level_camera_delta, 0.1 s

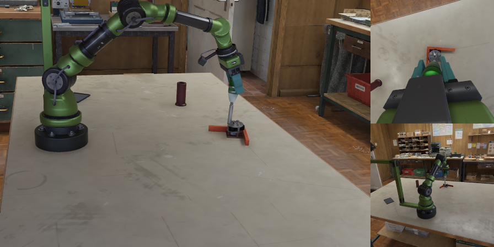R 201 458 1647, 34 94 10, 25 1 -97, 41. Camera 633, 2 34 94, 100 -5 0

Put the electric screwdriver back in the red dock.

R500498500500500500460
